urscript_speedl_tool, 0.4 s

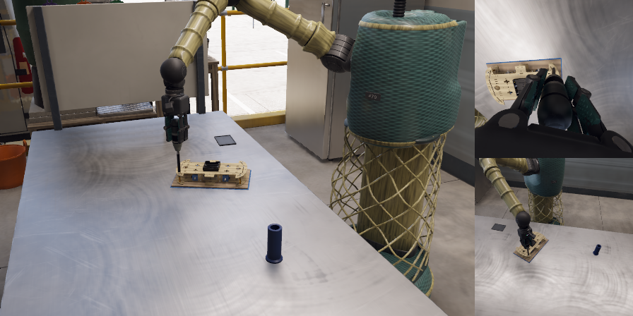R -218 557 1508, -1 100 0, -90 -1 43, 35. Base. Camera 750, 0 39 92, 100 1 0

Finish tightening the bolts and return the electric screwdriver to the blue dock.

speedl(in_tool([0.000, -0.001, 0.013, 0.00, 0.00, 0.00]), a=5)
rq_move(198)
set_base([0.000, 0.000, 0.000])
